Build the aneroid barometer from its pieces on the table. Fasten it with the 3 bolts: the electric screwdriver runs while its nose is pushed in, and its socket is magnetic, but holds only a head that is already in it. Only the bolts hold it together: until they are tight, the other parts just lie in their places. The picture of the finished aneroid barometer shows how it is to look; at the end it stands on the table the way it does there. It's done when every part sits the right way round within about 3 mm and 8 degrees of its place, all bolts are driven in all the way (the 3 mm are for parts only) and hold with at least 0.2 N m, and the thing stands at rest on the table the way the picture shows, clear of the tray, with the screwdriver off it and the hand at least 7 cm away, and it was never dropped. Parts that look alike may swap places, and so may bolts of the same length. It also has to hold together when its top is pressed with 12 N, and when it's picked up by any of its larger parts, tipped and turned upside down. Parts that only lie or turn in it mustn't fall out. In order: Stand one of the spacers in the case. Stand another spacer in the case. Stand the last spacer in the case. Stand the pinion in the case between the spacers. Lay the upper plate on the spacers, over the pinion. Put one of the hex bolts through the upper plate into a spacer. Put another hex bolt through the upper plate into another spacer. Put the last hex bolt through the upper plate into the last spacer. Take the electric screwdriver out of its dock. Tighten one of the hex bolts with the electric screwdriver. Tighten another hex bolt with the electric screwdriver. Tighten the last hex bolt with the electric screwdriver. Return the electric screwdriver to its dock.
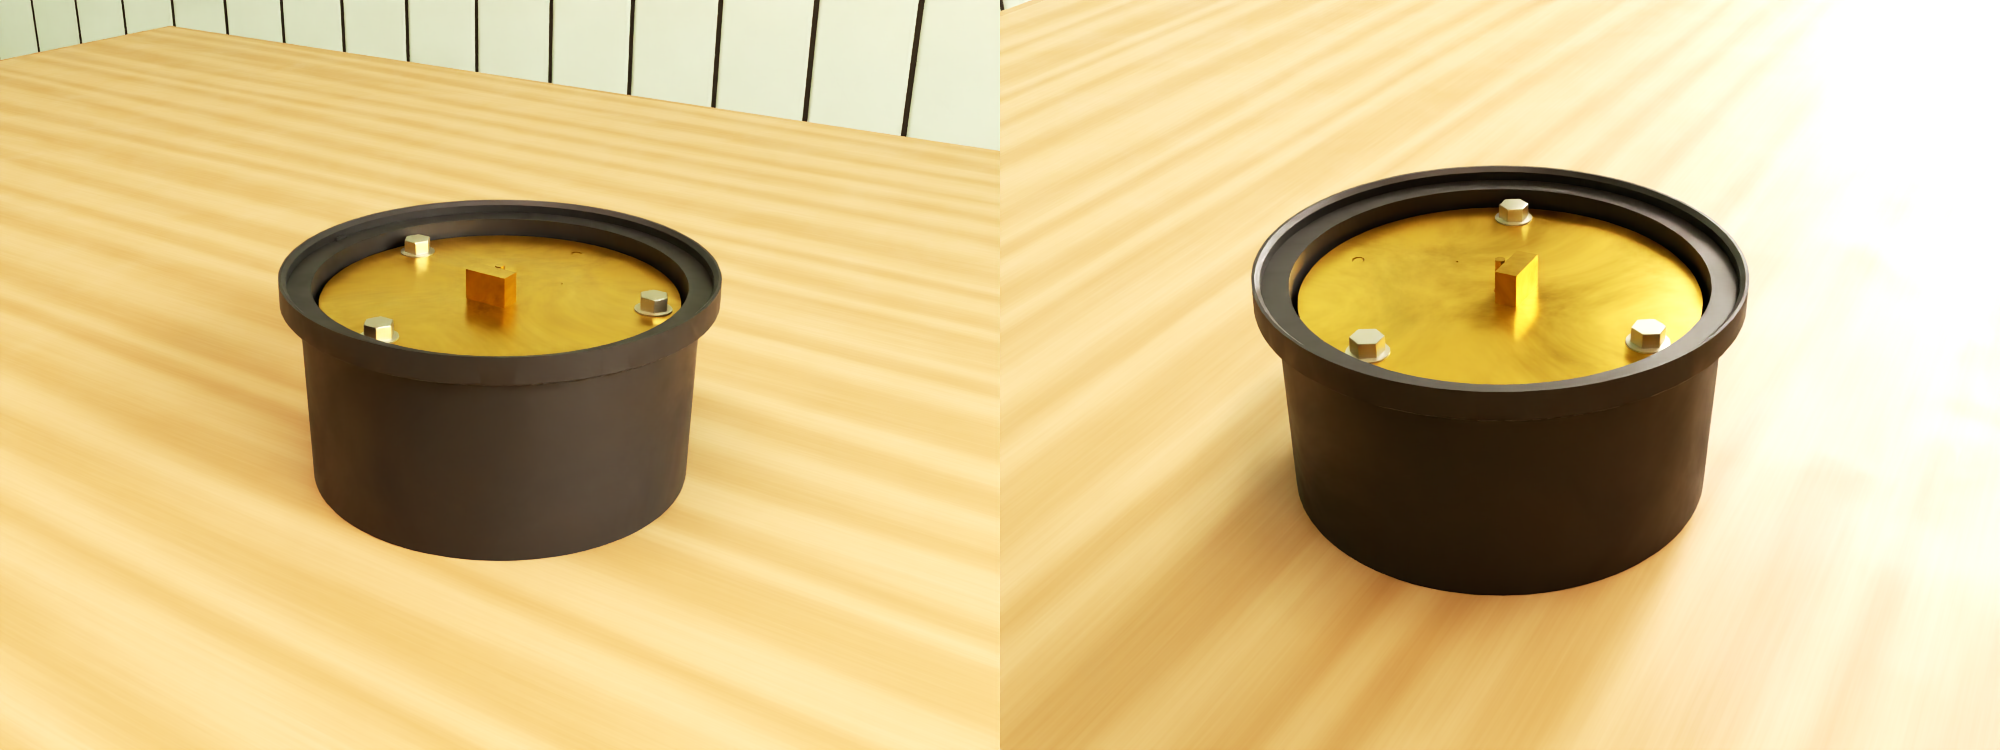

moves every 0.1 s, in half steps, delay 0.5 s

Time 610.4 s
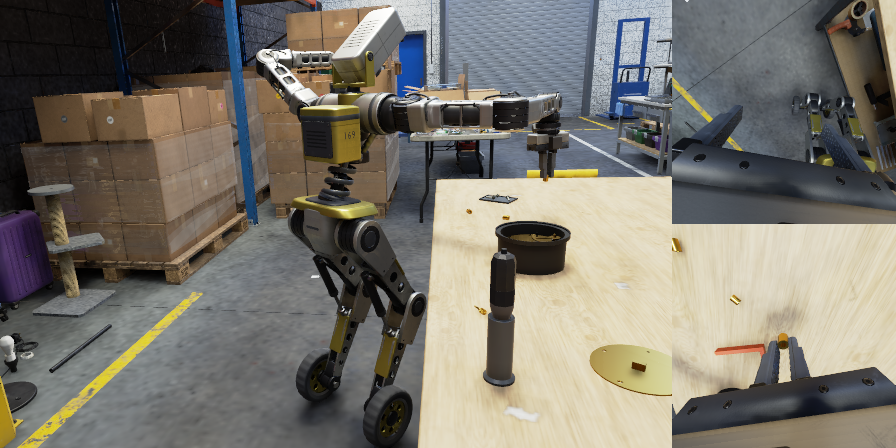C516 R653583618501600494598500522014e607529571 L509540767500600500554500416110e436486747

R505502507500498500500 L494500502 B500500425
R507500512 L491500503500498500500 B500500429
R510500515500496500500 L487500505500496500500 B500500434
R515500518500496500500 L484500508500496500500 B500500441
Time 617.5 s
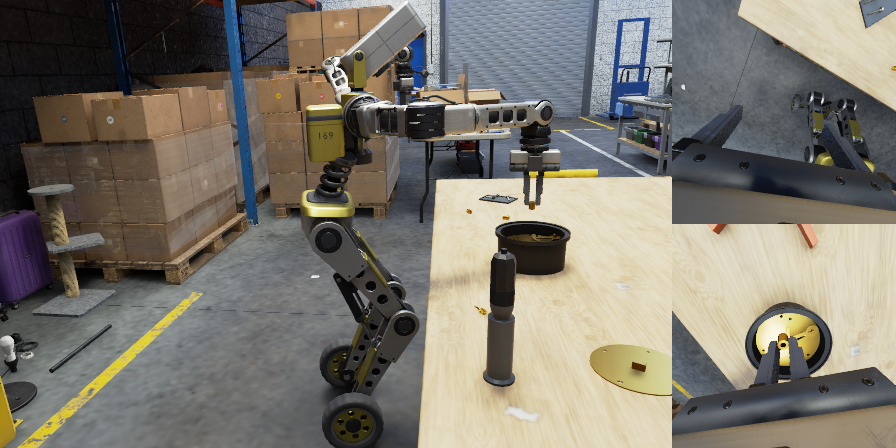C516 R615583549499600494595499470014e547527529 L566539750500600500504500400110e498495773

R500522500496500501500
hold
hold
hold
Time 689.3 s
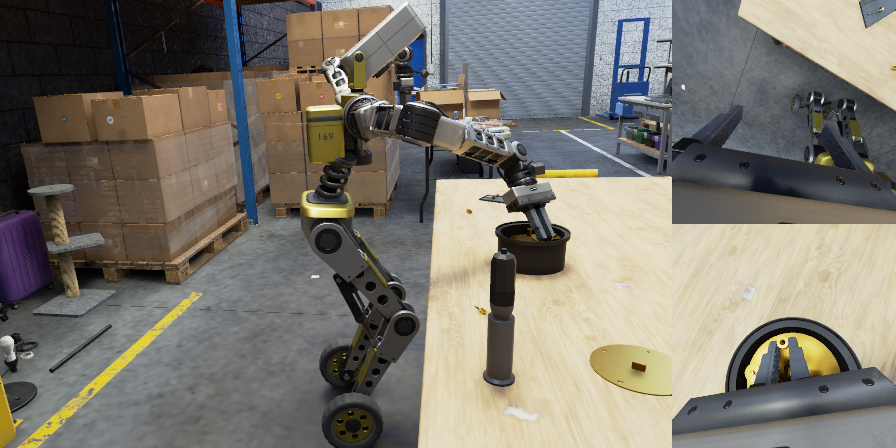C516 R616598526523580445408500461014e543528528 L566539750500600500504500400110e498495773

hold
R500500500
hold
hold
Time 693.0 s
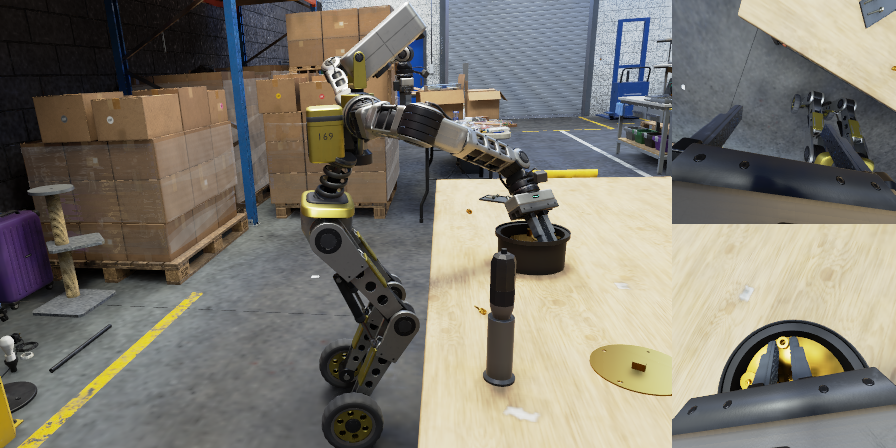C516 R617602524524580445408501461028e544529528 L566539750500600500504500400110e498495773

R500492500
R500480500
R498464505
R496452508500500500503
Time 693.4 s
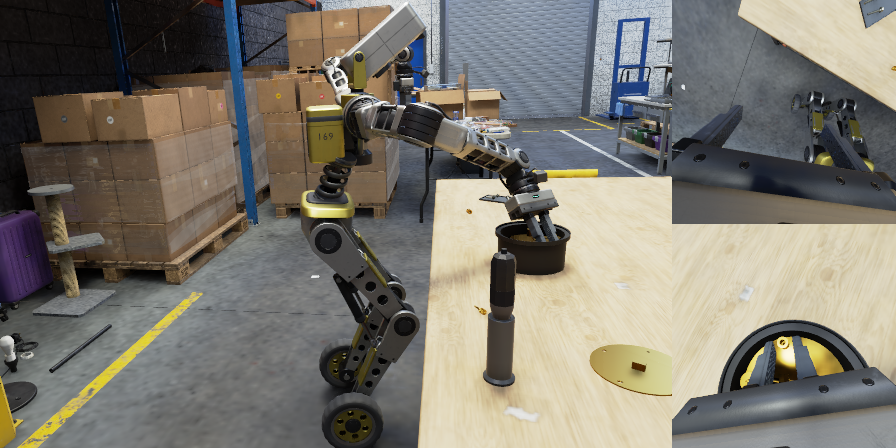C516 R617602524524580445408501461020e544529528 L566539750500600500504500400110e498495773

R497452510
R496466506500500500496
R498480505
hold
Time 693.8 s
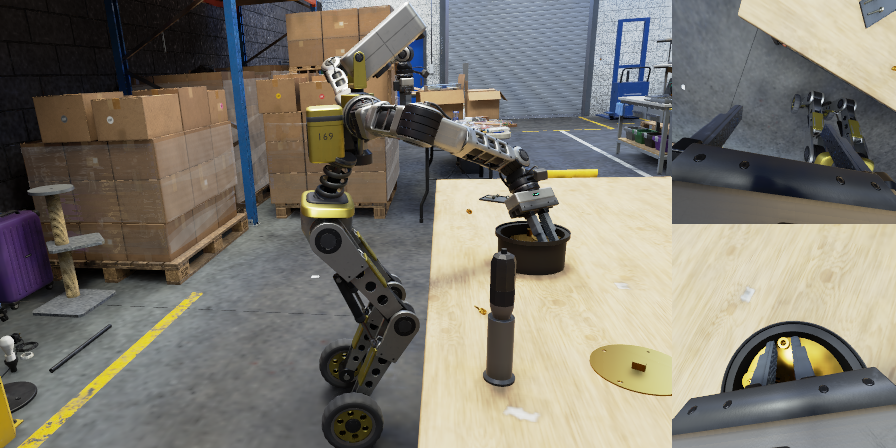C516 R618600524524580445408501461021e543529528 L566539750500600500504500400110e498495773

hold
hold
hold
R500500500500500500503
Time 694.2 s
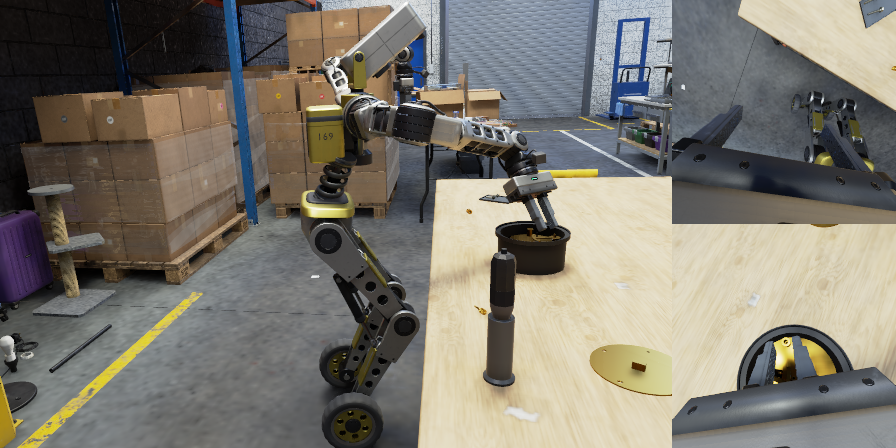C516 R617591526524580445408501461019e540528527 L566539750500600500504500400110e498495773

hold
R500500500500500500496
hold
hold
hold
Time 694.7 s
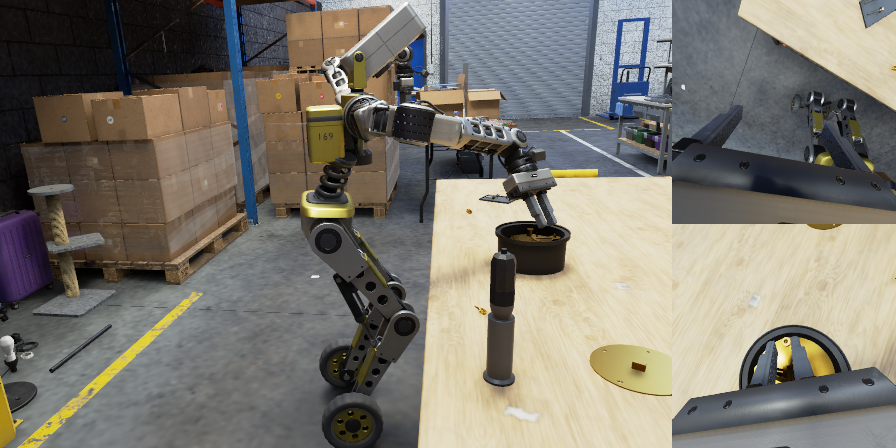C516 R617590526524580445408501461020e540528527 L566539750500600500504500400110e498495773

hold
hold
hold
hold
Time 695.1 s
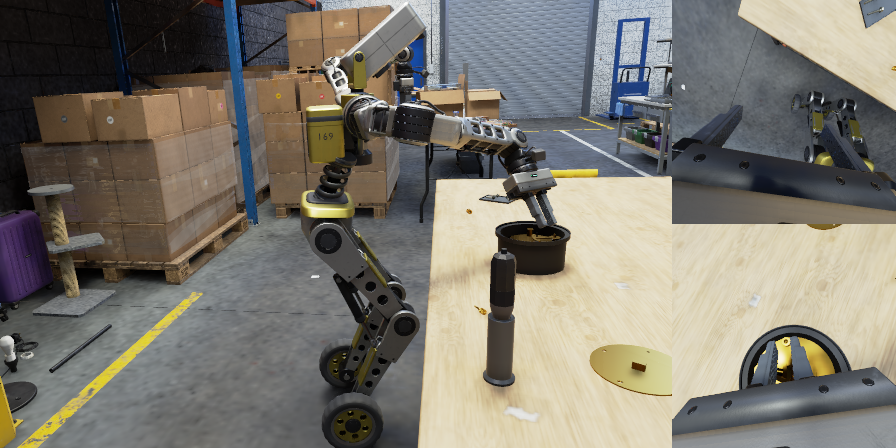C516 R617590526524580445408501461019e540528527 L566539750500600500504500400110e498495773

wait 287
R500498500
R500486500
R501468502
R498448518504498500500
R497434537510494498500
R496436563516488496500
R495444585522484496500
R493450596526484495500
R494452598526486495500
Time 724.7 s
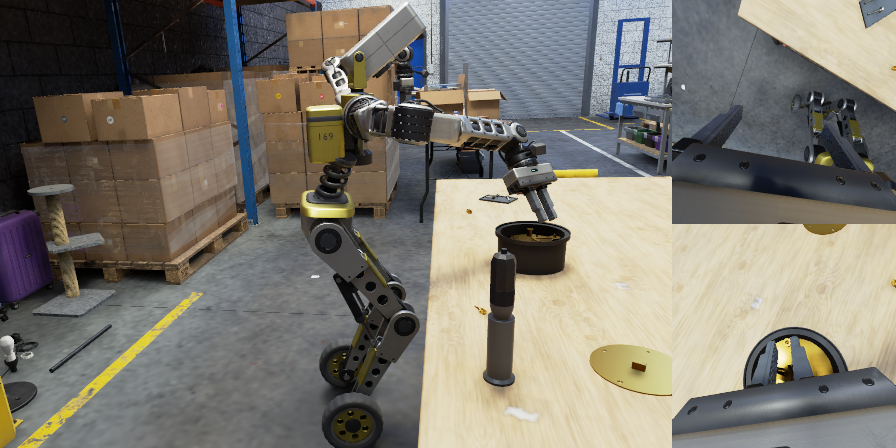C516 R617585527524580445408501461019e539528527 L566539750500600500504500400110e498495773

R495452602528486494500
R496452604528486494500
R493452603528486494500
R494452598528486494500e518474508
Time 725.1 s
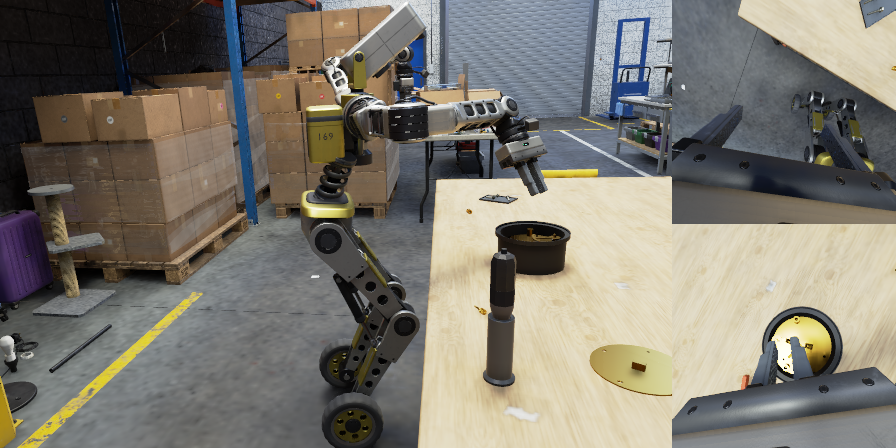C516 R615572542531586459412509453019e537527526 L566539750500600500504500400110e498495773

R495456591526488497500
R495462579522490496500
R496472559516492498500
R497480537512496498500
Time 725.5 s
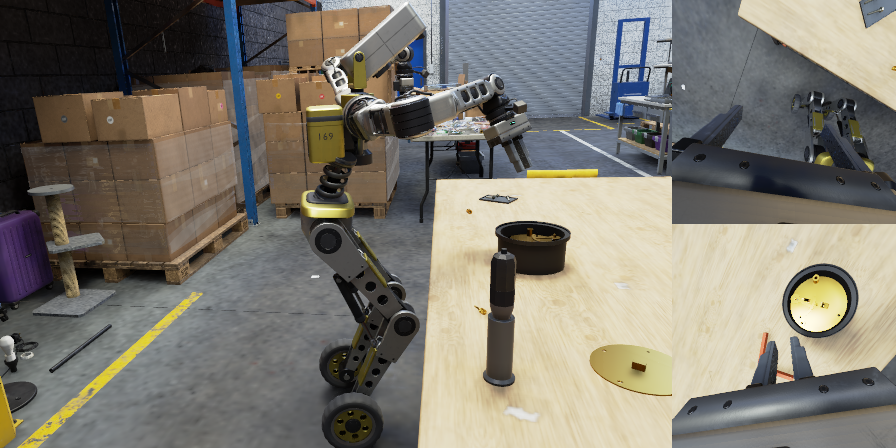C516 R614562563538590479418523448019e539524527 L566539750500600500504500400110e498495773

R500490517
hold
hold
hold
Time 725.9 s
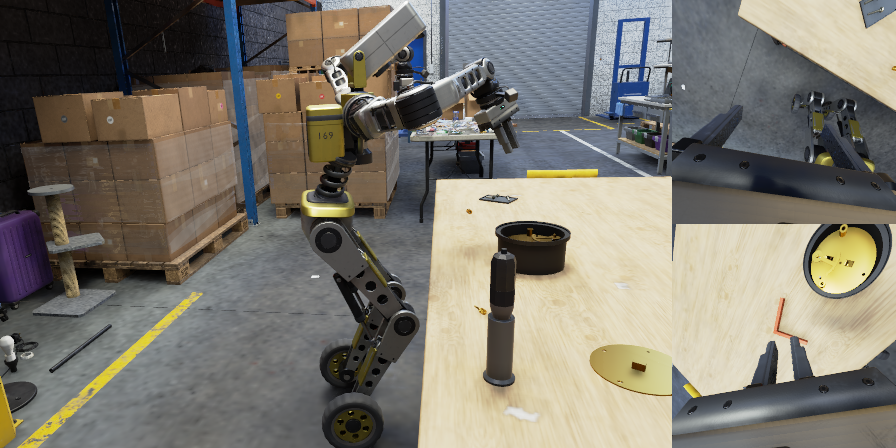C516 R613553581542591498423534446019e543519529 L566539750500600500504500400110e498495774

hold
hold
hold
hold
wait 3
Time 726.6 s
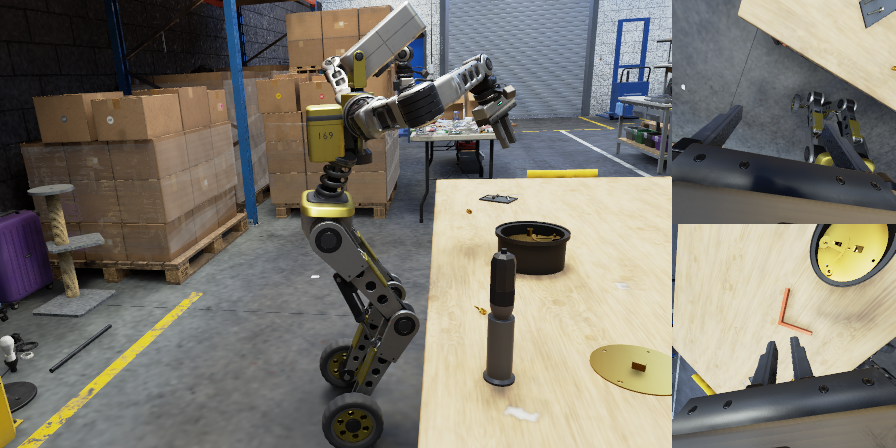C516 R612551584543590502424537446019e544518529 L566539750500600500504500400110e498495774

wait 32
L505504502499500498500
L514508503500502494500
L524514506498504488500
L533520507496508484500
L544526509497510480500
L555530510497512475500
L563532509498514471500
L572534505498516467500
L582536497499520462500
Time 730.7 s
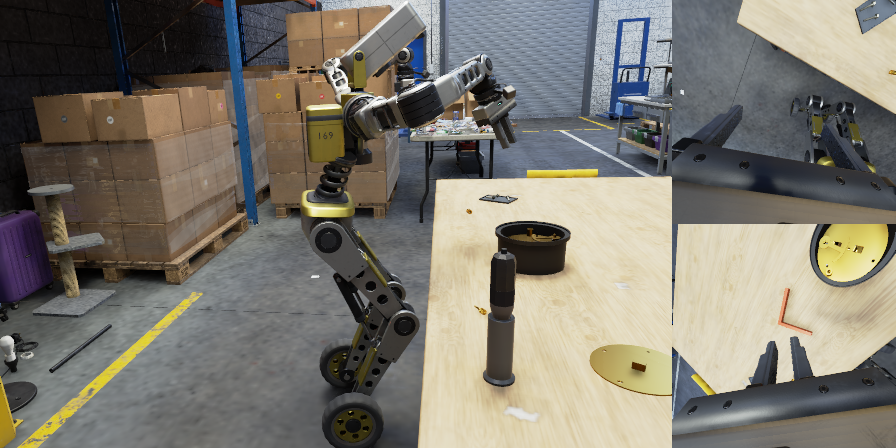C516 R612551584543590502424537446019e544518529 L568541751505600499503499400110e499497775

L592534489502526459500e525556521
L599530478502532454500e533566520
L603524462505536449500
L604516442507540444500
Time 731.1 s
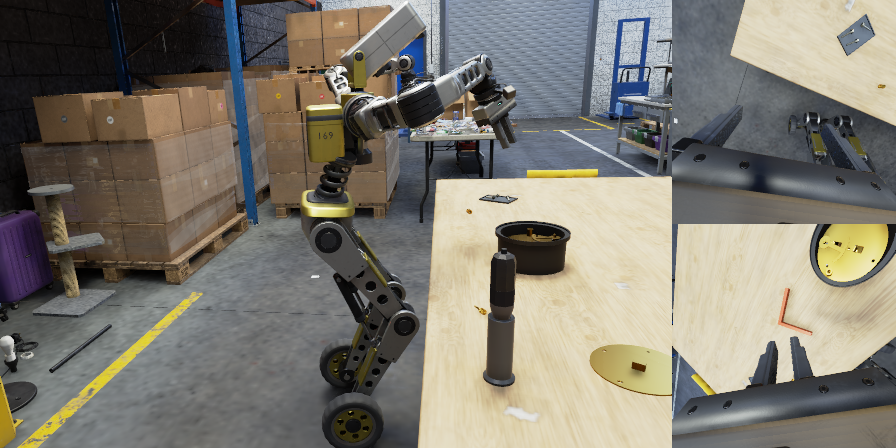C516 R612551584543590502424537446019e544518529 L580547753521598496494497400110e500505779

L602506419508546442500
L597494400511550436500e563570504
L587478389515550432500e565560497
Re500500500 L570462391521548430500e561542492
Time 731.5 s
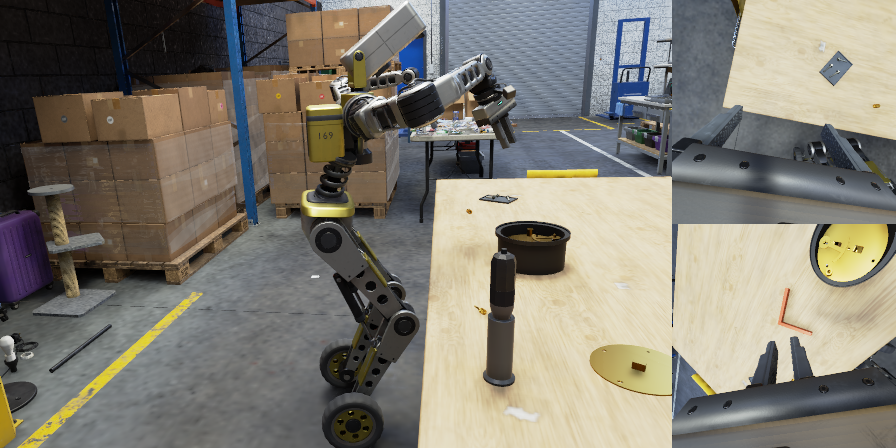C516 R612551584543590502424537446019e544518529 L598555751547587489475502403110e506516783

L556450404527544430500
L544444424532536431500e546526492
L531442435534532430500
L519442437538530430500e533514490
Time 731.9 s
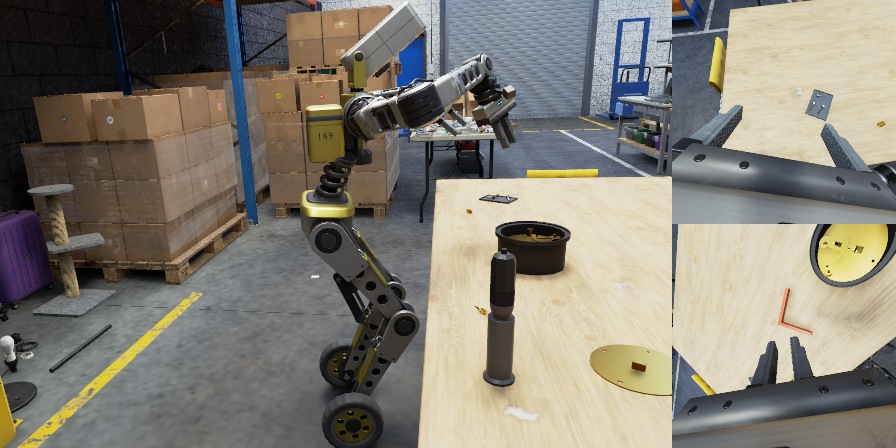C516 R613551585543590502424537446019e544518529 L620556735573563474450524417110e517530785

L507450433539530432500
L494458427541532432500
L483468421541534433500
L471478417544536435500
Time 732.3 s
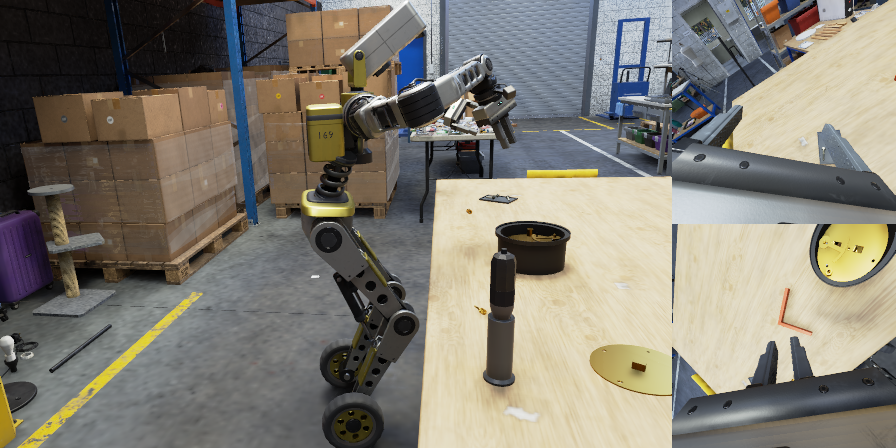C516 R613551584543590502424537446019e544518529 L633547715585529457449564443110e529539783

L462492416545536436500
L456506416545538438500e535506485
L450522418546538440500
L444538418551540441500
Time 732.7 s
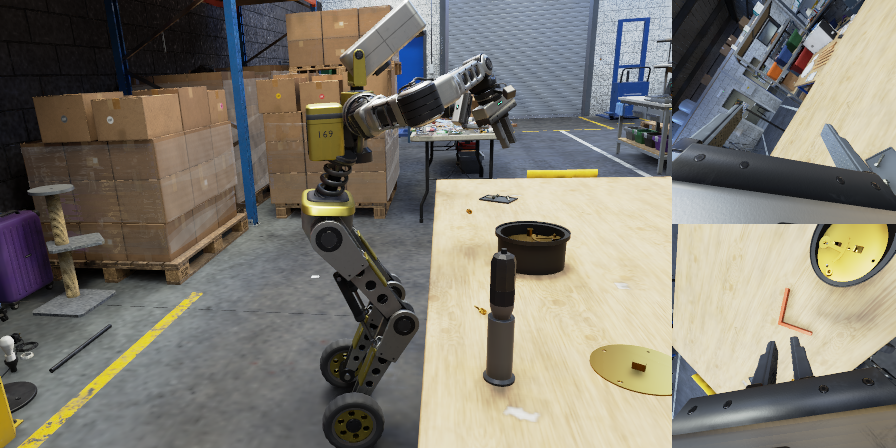C516 R612551584543590502424537446019e544518529 L635536700581501441480595475110e537542780

L443548427547538444500e534504483
L449556442545536449500
L452564452546536451500e528504483
L456566461545536454500
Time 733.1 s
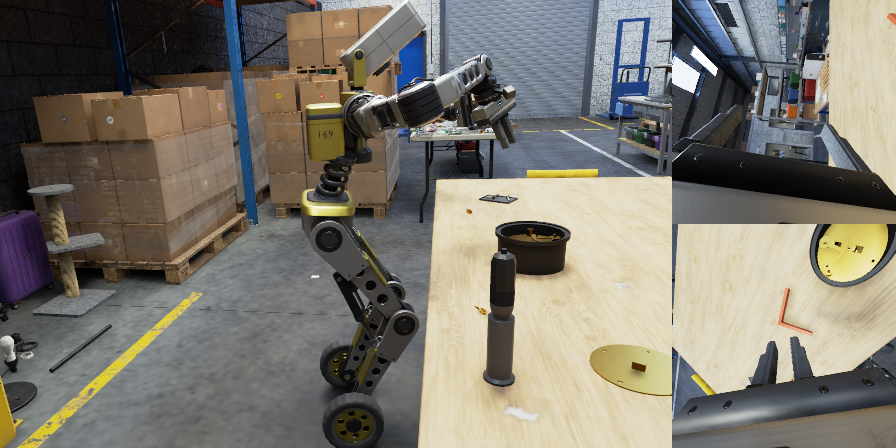C516 R612551584543590502424537446019e544518529 L628534683560490421523597506110e544544777

L461574470542532459500e525504482
L469572480541530461500
L476570488541528466500e522500485
L481564494538526469500
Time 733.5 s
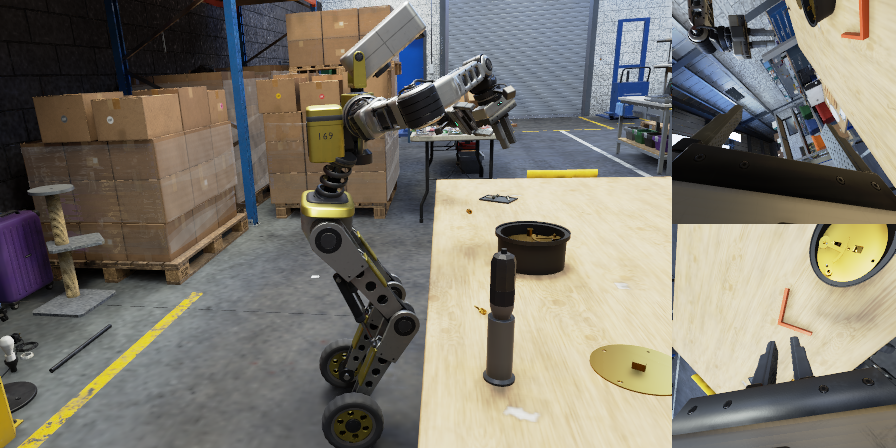C516 R612551584542591502424537446019e544519529 L616544667533502406564573524110e551545774

L487560499533522473500
L491552503529520474500e515500488
L493546505526518478500
L496540506523514483500
